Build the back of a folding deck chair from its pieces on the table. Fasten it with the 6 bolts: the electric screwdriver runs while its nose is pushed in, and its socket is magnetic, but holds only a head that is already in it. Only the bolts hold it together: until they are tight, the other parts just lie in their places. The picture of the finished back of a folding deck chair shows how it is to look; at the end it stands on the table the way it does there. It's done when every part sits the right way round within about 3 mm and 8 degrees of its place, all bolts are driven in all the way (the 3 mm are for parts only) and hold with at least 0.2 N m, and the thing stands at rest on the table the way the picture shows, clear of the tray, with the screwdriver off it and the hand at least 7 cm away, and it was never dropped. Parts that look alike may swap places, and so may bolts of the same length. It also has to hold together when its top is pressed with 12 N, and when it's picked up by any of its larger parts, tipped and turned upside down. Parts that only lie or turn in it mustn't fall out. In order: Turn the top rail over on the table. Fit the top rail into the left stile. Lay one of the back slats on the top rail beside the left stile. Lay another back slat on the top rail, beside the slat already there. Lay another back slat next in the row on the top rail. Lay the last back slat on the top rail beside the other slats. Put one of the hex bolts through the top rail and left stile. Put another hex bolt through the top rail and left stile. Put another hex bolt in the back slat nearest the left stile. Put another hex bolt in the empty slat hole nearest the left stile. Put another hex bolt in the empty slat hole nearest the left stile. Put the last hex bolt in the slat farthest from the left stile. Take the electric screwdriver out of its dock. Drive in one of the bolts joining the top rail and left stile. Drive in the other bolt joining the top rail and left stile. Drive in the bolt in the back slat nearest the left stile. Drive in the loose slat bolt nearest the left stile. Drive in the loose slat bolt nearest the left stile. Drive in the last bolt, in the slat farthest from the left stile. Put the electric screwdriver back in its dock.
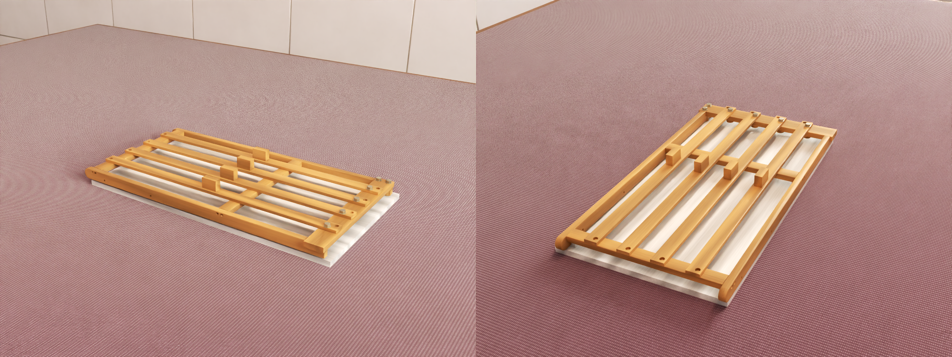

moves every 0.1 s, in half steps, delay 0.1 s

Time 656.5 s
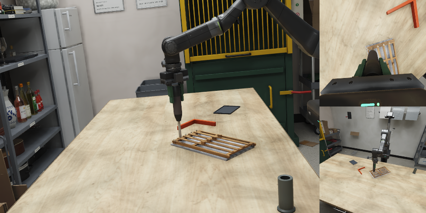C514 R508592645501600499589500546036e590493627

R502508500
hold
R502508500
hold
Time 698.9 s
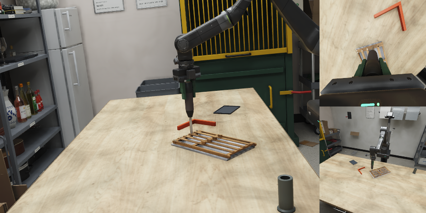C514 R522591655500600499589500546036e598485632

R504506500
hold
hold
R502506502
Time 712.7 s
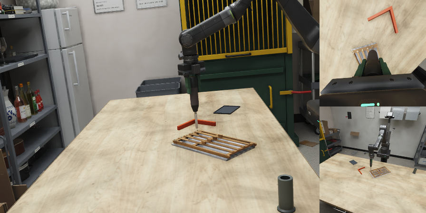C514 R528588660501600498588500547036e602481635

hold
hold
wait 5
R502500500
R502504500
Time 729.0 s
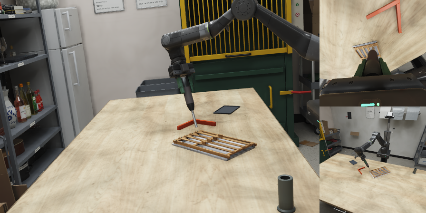C514 R523590677514590460589506546036e588504657

R508448481533500511500
R497426510531500511500
R490412521529500511500
R493404511527500511500
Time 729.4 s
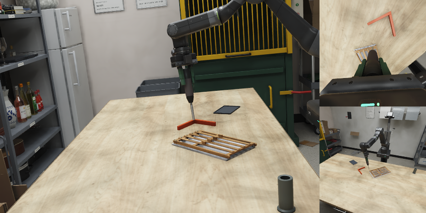C514 R523575676505599486588502547036e599486645

R505422471521502508500
R516450428515502504500
R522474405
R527486399
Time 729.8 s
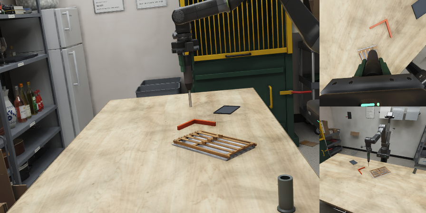C514 R525564664501600498589500546036e608477635

R527492399500500500500
R527494397
R527496397
R527494397
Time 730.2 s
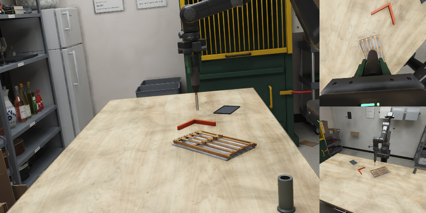C514 R531563641501600498589500546036e615471625

R529494396
R527496397
R527496399
R527492399
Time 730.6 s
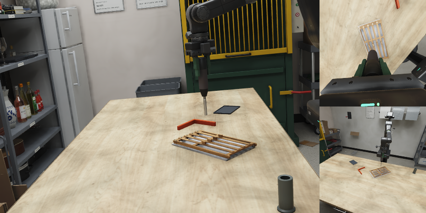C514 R536563621501600498589500546036e620468618

R529494398
R530498400
R530496400
R527496399
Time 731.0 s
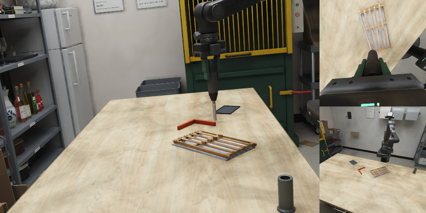C514 R542563598501600499589500546036e625466610

R527494399
R525492399
R526492401
R526494403
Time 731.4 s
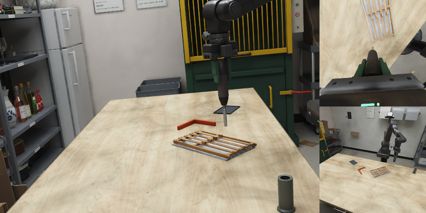C514 R548562572501600499589499546036e629467600

R526494403
R528496401
R530498400
R532496400
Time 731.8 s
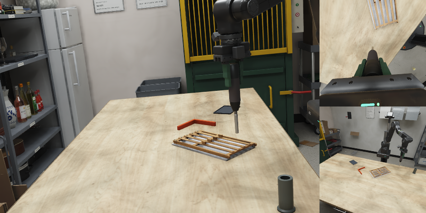C514 R554562550501600499589499546036e630469591

R530492400
R527490399
R527492399
R527496399
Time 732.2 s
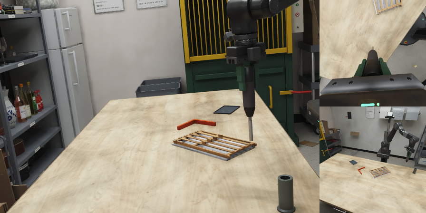C514 R559562530501600499589499546036e630472583

R528496401
R528496401
R526494403
R524494403
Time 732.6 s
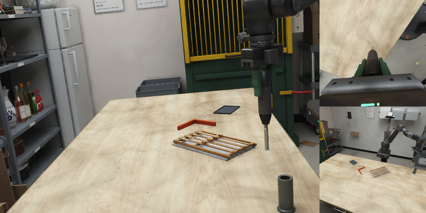C514 R566561504502600499589499546036e631481567

R521494415
R517498434
R512500461
R508506483
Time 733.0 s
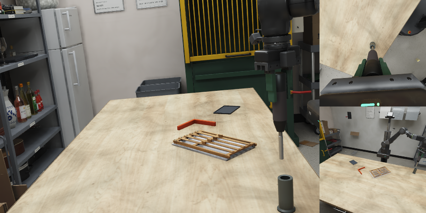C514 R569562489501600499589499546036e630488558

R505506493
R504504496
hold
hold
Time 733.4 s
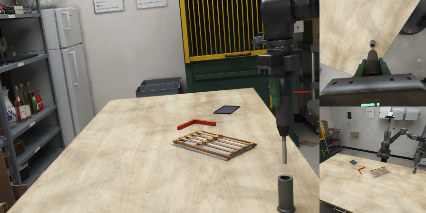C514 R570564487502600499589499546036e630490557

hold
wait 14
R502498502
R502506504
R502518504
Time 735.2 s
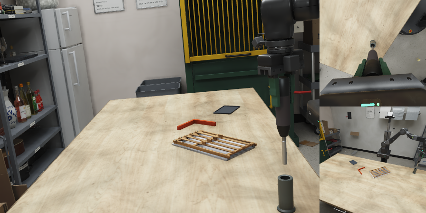C514 R570564487501600498589499546036e630490557

R502538504
R504556504
R506564503
R506564503
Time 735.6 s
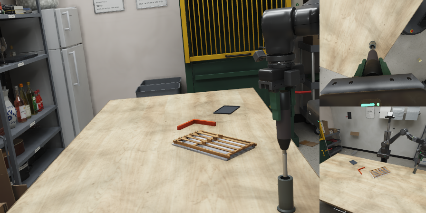C514 R570575488501600498589499546036e630491556

R502562502
R502554502
R500536502
R500514504
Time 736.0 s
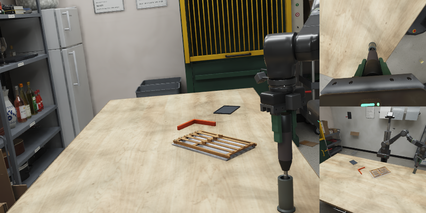C514 R570589488501600499589499546036e628495552

R500504504
R500502502
R502500502
hold
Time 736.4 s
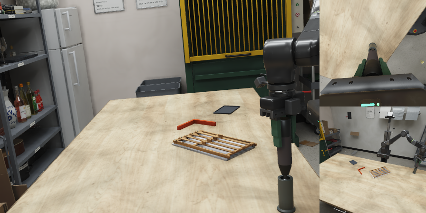C514 R570591488501600499589499546036e628496552

hold
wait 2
R500498502
R500504502
R500506502
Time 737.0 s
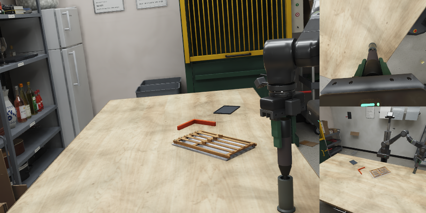C514 R570592488501600498589499546036e627496552

R500506502
R500506504
R502506504
R502506502
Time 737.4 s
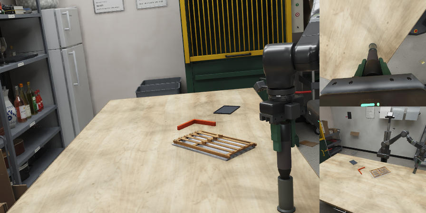C514 R570594488501600499589499546036e627497551

R502506502
R502504502
hold
hold
hold
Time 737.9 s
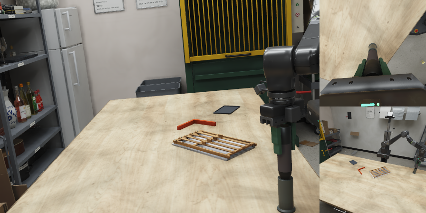C514 R570595488502600498589499546036e627498551

hold
hold
R502502502500500500524
hold
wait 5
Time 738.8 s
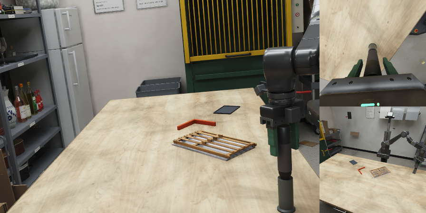C514 R570596488502600498589499546060e627498551

hold
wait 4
R502488502
R502472502
R502446502
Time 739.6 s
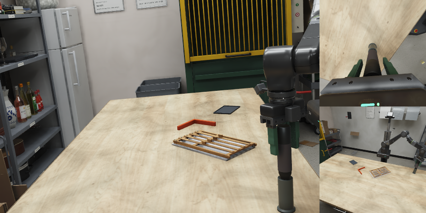C514 R570593488502600498589499546060e627497551

R502422504
R502408504
R502404502
R500426500
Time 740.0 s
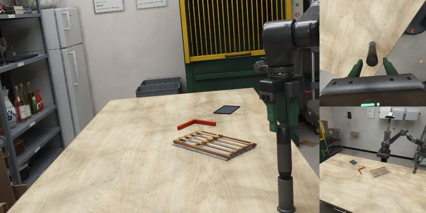C514 R570575488502600498589500546060e630491556

R500456500
R500478502
R500486502
R502492502
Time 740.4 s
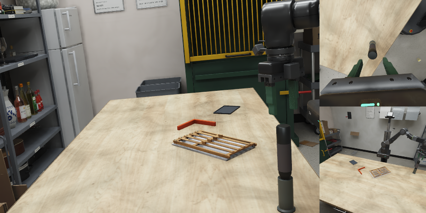C514 R570568488502600498589499546060e630490556

hold
hold
hold
hold
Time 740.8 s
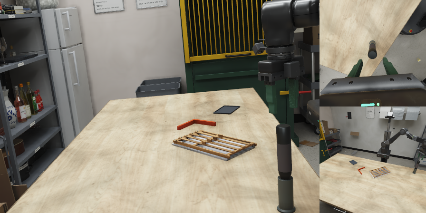C514 R570568488502600498589499546060e630490556

hold
hold
hold
hold
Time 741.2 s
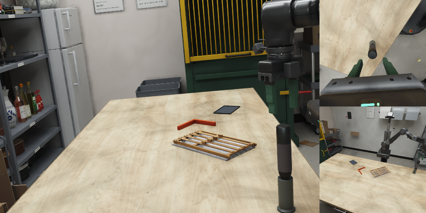C514 R570568488502600498589499546060e630490556

done
